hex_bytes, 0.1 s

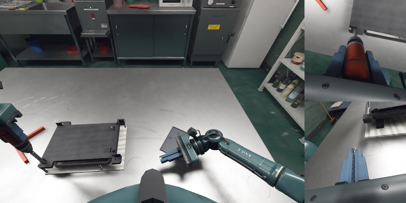R 42 546 250, -93 26 -25, -26 -1 97, 2. L -406 375 236, 0 100 0, 100 0 3, 34. Base. Head 0 44. Camera 1381, 0 69 72, 100 0 0

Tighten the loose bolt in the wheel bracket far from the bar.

800800800800800800F637F980680D800800800C7D800800800800800
